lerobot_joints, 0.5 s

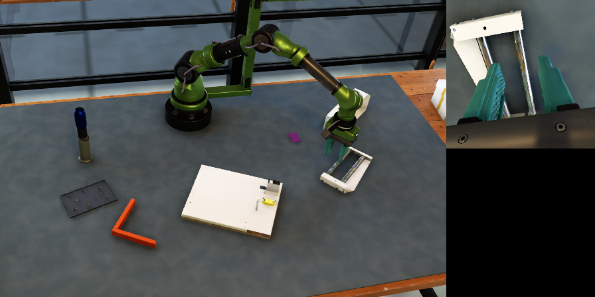R joints -55 48 -11 66 -14 79 -108, 359 410 89, 1 0 -100, -76 -65 -1, 40. Camera 1477 -307 1243, -70 21 -68, 23 97 7
{"j1.pos": -54.6, "j2.pos": 48.2, "j3.pos": -10.6, "j4.pos": 65.6, "j5.pos": -14.0, "j6.pos": 78.9, "j7.pos": -108.4, "grip.pos": 42}

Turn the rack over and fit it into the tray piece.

{"j1.pos": -55.3, "j2.pos": 49.0, "j3.pos": -10.3, "j4.pos": 65.6, "j5.pos": -13.6, "j6.pos": 77.8, "j7.pos": -107.0, "grip.pos": 28}
